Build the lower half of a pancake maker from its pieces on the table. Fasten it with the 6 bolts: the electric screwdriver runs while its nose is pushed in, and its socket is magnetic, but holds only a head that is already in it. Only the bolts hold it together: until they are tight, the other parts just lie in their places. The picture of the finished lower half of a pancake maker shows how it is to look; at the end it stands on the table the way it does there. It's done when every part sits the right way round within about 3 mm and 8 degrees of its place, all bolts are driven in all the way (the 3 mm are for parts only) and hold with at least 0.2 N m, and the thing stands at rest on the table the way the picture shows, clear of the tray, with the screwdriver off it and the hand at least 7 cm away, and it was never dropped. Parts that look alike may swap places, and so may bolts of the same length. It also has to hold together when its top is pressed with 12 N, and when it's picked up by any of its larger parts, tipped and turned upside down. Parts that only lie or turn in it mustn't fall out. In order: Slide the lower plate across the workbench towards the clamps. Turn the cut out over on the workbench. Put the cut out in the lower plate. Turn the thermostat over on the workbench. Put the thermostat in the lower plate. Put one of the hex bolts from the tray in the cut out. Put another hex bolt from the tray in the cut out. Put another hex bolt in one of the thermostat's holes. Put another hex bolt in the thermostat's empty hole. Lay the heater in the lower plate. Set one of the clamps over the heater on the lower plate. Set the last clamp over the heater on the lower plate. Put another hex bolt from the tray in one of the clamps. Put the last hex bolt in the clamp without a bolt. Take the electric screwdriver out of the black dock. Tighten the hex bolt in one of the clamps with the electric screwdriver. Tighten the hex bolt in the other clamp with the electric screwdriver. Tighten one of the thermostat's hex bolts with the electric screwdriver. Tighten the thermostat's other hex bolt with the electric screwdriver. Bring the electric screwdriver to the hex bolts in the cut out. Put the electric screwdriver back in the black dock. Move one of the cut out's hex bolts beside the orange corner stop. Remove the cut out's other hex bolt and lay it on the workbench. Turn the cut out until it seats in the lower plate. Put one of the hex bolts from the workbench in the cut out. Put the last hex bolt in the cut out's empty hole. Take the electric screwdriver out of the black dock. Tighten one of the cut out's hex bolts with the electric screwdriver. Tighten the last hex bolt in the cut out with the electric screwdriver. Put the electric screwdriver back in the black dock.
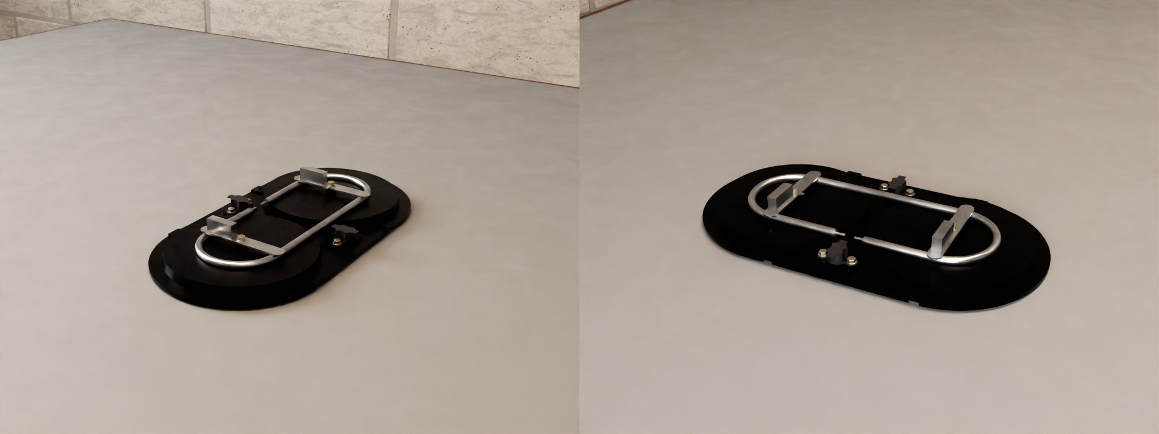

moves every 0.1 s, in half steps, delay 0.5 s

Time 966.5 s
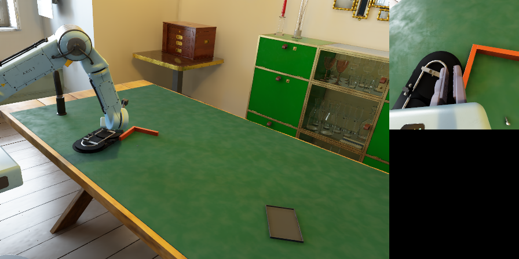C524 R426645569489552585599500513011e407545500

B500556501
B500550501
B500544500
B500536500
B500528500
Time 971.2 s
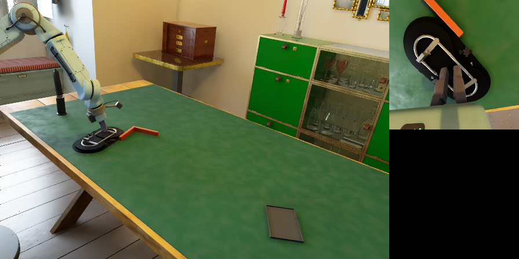C524 R417645547520596519555505417011e351539549

R500504500
hold
hold
hold
hold
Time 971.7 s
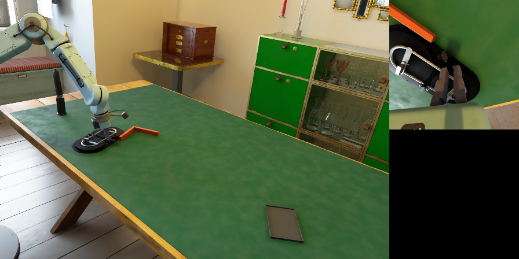C524 R421650541516598515546506411011e355545550

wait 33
R500504500
R498508500
R498510500
R498510500
R500510500
R500508500
R500506500
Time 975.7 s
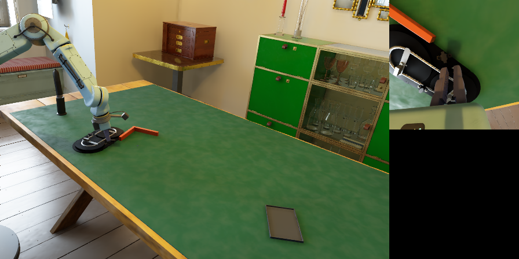C524 R421651541516598515546506411011e355545550

R500506500
R500506500
R500504500
R500504500
R500506500
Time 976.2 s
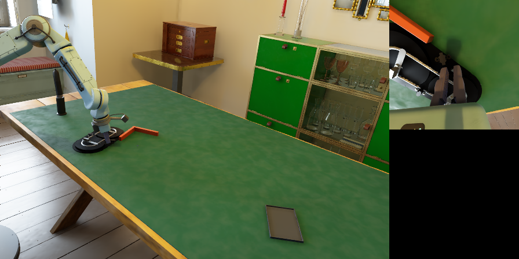C524 R421654541516598515546506411011e356547550

hold
hold
hold
hold
hold
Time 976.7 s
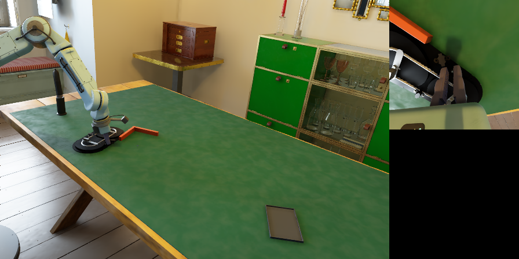C524 R421655541516598515546506411011e357548550

R500500500500500500489
hold
hold
hold
hold
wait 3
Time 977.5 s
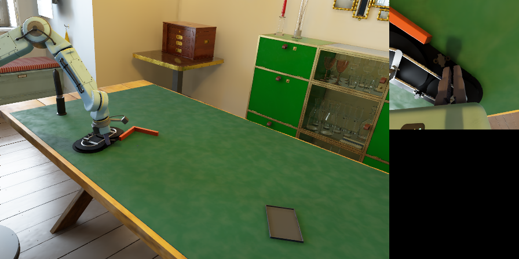C524 R421656541516598515546506411006e357548550

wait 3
R500498500
R500496500
R498494500
R498494500
R500492500
R500492500
R500492500
R500494500
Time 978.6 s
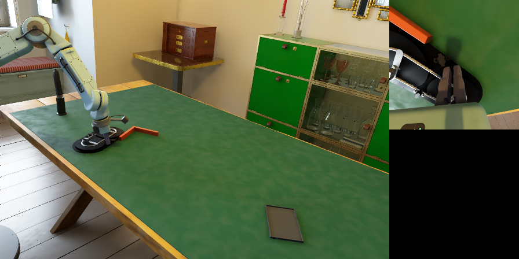C524 R420655541516598515546506411006e357547550

R500494500
R500494500
hold
hold
hold
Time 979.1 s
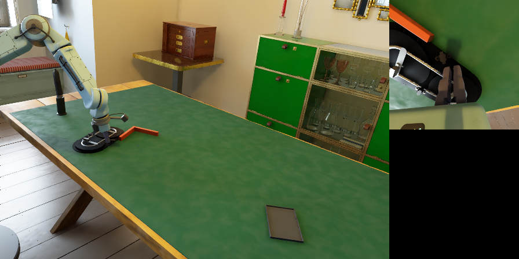C524 R420653541516598515546506411006e356546550

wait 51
R500496500
R500488500
R500478500500494500500
R502468498500488500500
R505468494500480500500
R505480494500470500500
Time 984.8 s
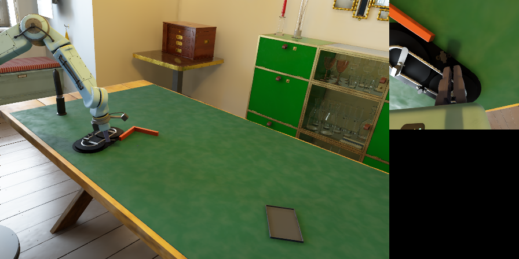C524 R420652541516598515546506411006e356546550

R505492494500464500500
R505496492500462500500
R505500492500464500500
R507500495498464500500
R507500495498462500500
